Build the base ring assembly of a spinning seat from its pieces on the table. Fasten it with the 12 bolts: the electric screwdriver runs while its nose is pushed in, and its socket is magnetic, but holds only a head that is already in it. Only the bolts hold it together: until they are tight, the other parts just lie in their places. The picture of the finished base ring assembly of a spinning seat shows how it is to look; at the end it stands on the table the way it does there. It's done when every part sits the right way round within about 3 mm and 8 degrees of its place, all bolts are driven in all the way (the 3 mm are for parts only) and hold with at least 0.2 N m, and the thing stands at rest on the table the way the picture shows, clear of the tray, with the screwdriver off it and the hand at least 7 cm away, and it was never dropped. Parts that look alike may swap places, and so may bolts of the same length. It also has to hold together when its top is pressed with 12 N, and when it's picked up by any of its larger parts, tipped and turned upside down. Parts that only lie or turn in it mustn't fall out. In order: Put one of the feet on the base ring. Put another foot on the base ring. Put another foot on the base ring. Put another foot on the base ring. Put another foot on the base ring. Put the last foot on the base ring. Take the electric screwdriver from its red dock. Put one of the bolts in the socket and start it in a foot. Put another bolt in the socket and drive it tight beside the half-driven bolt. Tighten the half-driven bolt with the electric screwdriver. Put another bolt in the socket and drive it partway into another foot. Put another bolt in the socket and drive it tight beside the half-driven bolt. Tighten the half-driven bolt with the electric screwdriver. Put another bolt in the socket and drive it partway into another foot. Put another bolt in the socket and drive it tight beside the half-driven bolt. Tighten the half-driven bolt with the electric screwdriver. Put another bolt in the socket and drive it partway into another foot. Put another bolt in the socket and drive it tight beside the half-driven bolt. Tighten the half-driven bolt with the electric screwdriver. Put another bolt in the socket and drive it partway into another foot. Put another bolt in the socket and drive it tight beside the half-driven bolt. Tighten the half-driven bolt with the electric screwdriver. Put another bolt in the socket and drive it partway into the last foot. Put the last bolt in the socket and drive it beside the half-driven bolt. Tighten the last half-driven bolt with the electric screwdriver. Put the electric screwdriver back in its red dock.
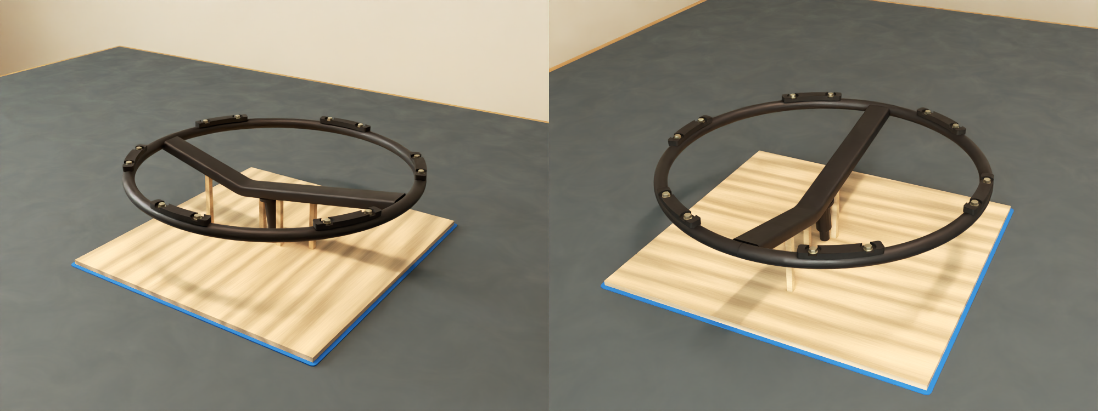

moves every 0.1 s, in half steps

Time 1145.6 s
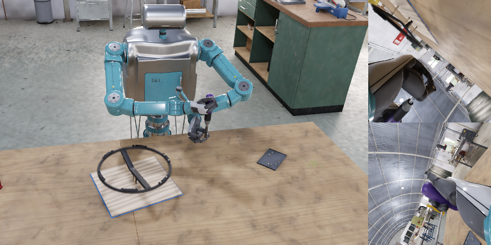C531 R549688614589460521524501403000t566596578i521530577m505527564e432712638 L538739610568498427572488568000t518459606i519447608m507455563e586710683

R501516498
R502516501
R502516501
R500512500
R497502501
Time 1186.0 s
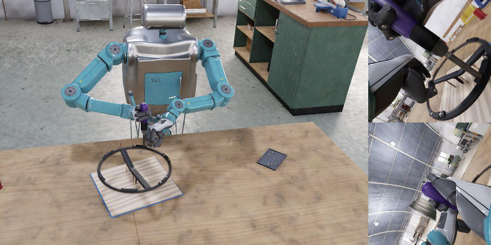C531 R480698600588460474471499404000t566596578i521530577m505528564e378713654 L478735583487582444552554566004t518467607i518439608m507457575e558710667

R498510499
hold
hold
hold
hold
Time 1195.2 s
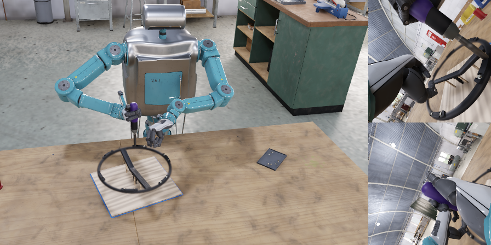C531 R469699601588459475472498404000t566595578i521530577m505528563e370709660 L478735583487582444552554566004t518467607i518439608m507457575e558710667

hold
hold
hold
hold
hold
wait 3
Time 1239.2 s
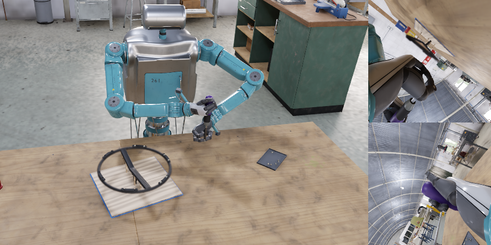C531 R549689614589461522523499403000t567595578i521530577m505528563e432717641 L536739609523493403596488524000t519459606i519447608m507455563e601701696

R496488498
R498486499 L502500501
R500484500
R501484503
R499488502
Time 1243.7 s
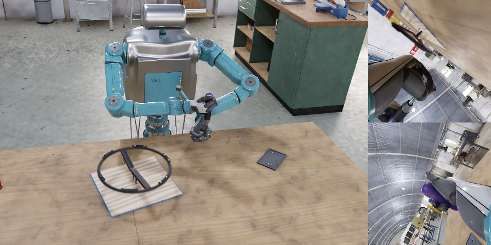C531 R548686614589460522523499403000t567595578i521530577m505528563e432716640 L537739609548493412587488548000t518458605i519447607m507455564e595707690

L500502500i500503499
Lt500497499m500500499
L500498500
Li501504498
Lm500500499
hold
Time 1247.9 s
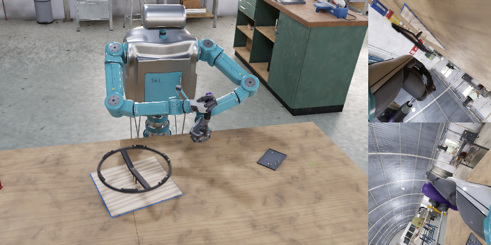C531 R548686614589460521523499403000t567595578i521530577m505528563e432716640 L537740610548493412587488548000t518458606i519448608m507455563e594708690

L488512523
L487512529502498501500
L491512529505494503500
L501514523512490507500
L514514512517488511500
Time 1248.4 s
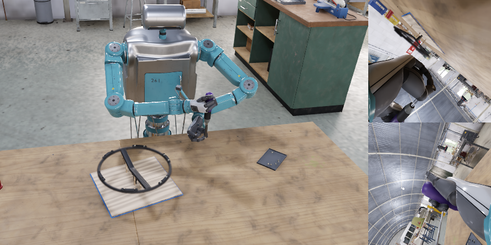C531 R548686614589460521523499403000t567595578i521530577m505528563e432716640 L535743616552500415585488552000t518458606i519448608m507455563e593711692

L527516501521484516500
L535518494524482518500e507486499
L535518494528482520500
L531516497528482520500
L527516501527484521500
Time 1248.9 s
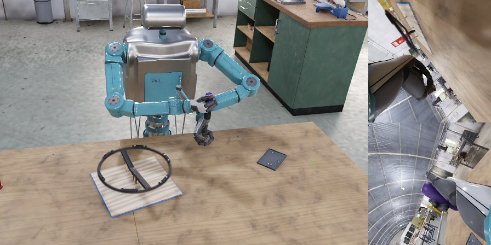C531 R548686614589460521523499403000t567595578i521530577m505528563e432716640 L544749616562529427578489562000t518458606i519448608m507455563e596708692

L526514503526486523500
L525512504526486523500
L520510509525486525500
L517506511524488527500
L513504514524490527500
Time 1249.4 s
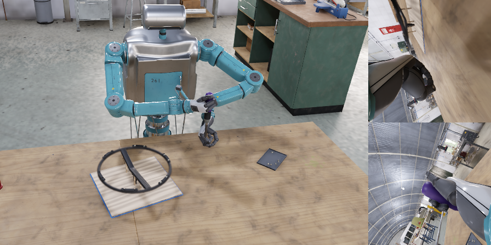C531 R548686614589460521523499403000t567595578i521530577m505528563e432716640 L550753619560558445572491569000t518458606i519448608m507455563e600704695

L510500515523492528500e517472511
L508496515522492530500
L507494517522492530500
L506490519520494531500
L501484519519496533500
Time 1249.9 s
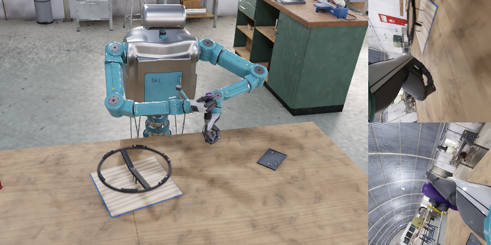C531 R548686614589460521523499403000t567595578i521530577m505528563e432716640 L550753624543582462569498572000t518458606i519448608m507455563e605697700

L498478520519496533500
L496472520516498534500
L496466520513500534500
L493460521513500534500
L490452522512500536500
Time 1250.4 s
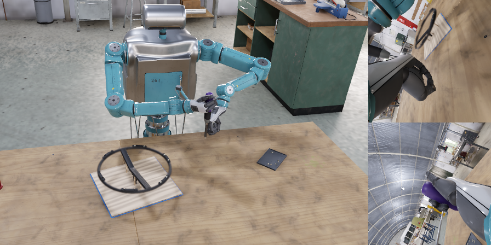C531 R548686614589460521523499403000t567595578i521530577m505528563e432716640 L548744630515595474567510573000t518458606i519448608m507455563e610691708

L491448525512502536500
L496444525509504534500
L495446522507504533500
L494452519505502528500
L495466513503502520500
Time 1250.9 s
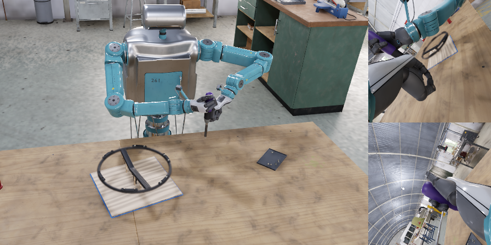C531 R548686614589460521523499403000t567595578i521530577m505528563e432716640 L545731636487597480564524573000t518458606i519448608m507455563e613685718

L495480509501502512500
L496490503
L499496502502500501500
hold
hold
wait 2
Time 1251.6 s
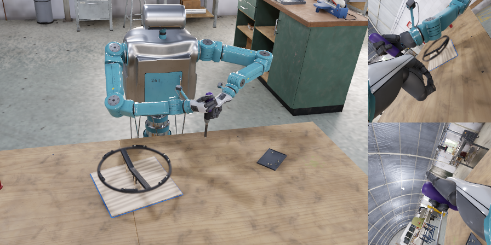C531 R548686614589460521523499403000t567595578i521530577m505528563e432716640 L544729637483597480564526572000t518458606i519448608m507455563e613684719

B500499500
B502491500
B505479500
B508466500
B511456500
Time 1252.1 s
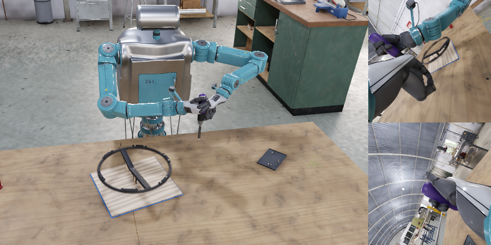C531 R539686609589460521523499403000t567595578i521530577m505528563e424716636 L535729632483597480564526572000t518458606i519448608m507455563e606684715

B512448500
B513443500
B514441501
B514443501
B513447500
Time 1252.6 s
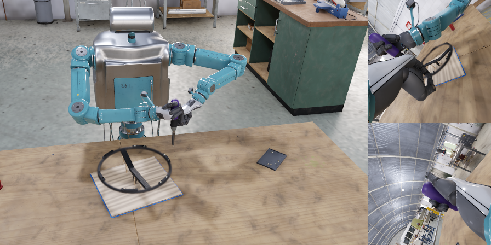C531 R509686594589459521523499403000t567595578i521530577m505528563e396716622 L505729617483597481564526573000t518458606i519448608m507455563e577684701

B511454500
B508464500
B505475500
B503488500
hold
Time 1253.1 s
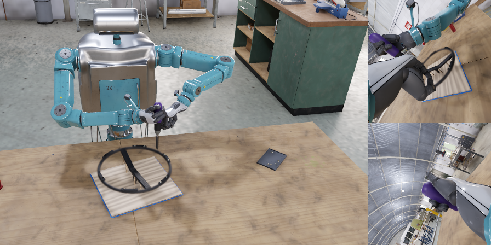C531 R495685587589459522523499403000t567595578i521530577m505528563e379716613 L491729610484597481564526573000t518458606i519448608m507455563e561684693

hold
hold
hold
hold
hold
hold
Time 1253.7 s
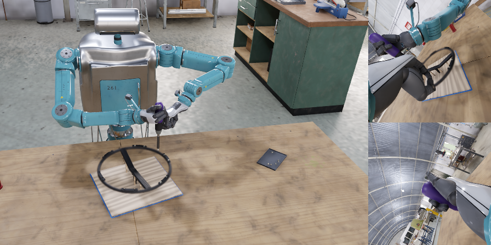C531 R496686587589460522523499403000t567595578i521530577m505528563e380716613 L492729610483597480564526573000t518458606i519448608m507455563e561684693

hold
hold
hold
hold
hold
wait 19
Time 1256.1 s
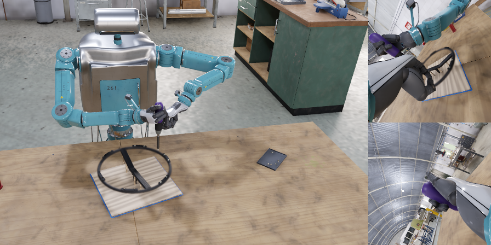C531 R496686587589460522523499403000t567595578i521530577m505528563e380716613 L492729610483597480564526573000t518458606i519448608m507455563e561684693

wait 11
R500496500 L499500497t501492496i501507496m500500501
R500490500 L498500487500498500500t502485490i503514490m500500502
R498486492499502502500 L496502470498494499500
R491484475499506502500 L492506448496492500500t502492494i502507494m499501504
R483486452499512502500 L491510429494488499500t501504499i500496499
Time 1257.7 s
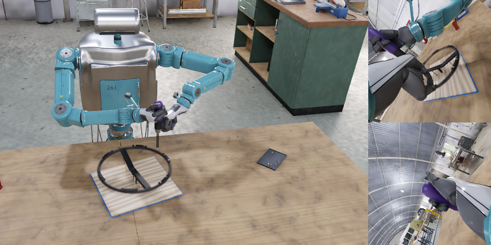C531 R495683585589460520521499402000t567595578i521530577m505528563e379714612 L491729604484596479561527574000t518457606i520449607m507456566e560686688

R474492427500520500500 L489512410494486499500t500509502i499491501m500501508
R467500409500524500500 L488514400494484499500t499509502i498491502m500500506
R465508401499526502500 L486512399492482498500i498494501m500500505
R465508397499528502500 L488510400492482498500e458514430
R465508397499528502500 L489510399492482498500
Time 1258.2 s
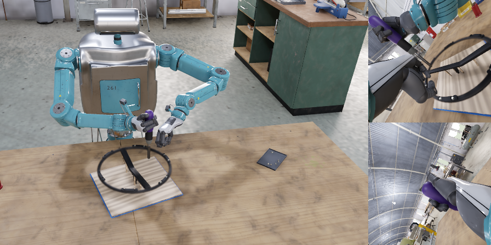C531 R488684561592460501500498400000t567595578i521530577m505528563e379712612 L489732578489595472551530581003t517466607i518439608m506457574e551691668

R464508394499528502500e521484495 L491512395492482498500
R463508391499528502500 L490514397492482498500
R468510396500528500500 L490512397490482497500
R472514412502524501500 L489512399490482497500
R479522434501518503500 L489514399492482498500
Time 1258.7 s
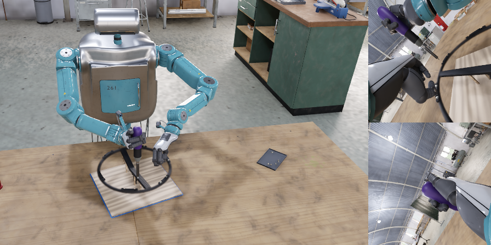C531 R479687533589460480477498403000t567595578i521530577m505528563e388708611 L486736550495593464538535586004t517466607i518439607m506457574e535695651

R487526457499512502500 L486514399492482498500
R494526477500508500500 L487512402492482498500
R499520493 L489510412493486496500
R501514498 L492506427493488496500
L494502449495490497500
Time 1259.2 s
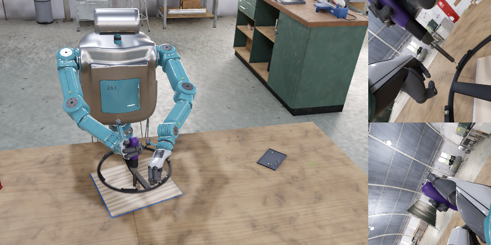C531 R477693527588460475471497404000t567595578i521530577m505528563e394706612 L484739526502592460527538588004t517466607i518439607m506457574e508695636

R500500500 L497502471
L502500488
hold
hold
hold
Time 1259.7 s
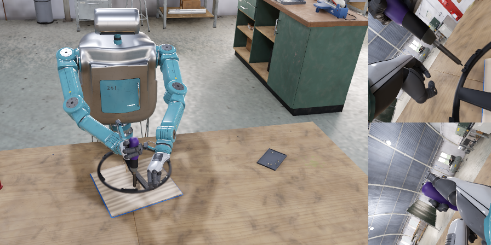C531 R477693527588460474471497404000t567595578i521530577m505528563e394706612 L484739523504591459525539589004t517466607i518439607m506457574e500694634

hold
hold
hold
hold
hold
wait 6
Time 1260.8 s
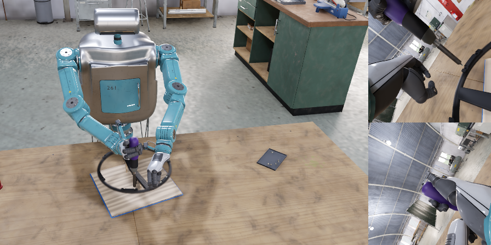C531 R477693527588460474471497404000t567595578i521530577m505528563e394706612 L484739523504591459525539589004t517466607i518439607m506457574e500694634

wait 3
R500500500
R500504500
R501510503
R501510503
R500506500
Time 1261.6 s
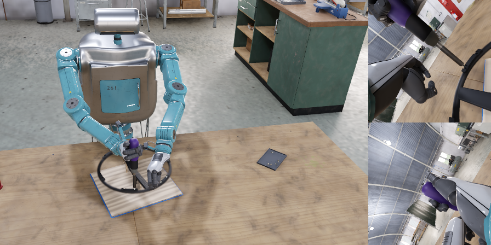C531 R477695527588460474471497404000t567595578i521530577m505528563e394707613 L484739523504591459525539589004t517466607i518439607m506457574e500694634

hold
R500502500
R502502501502500501500
R500504500
R500498500
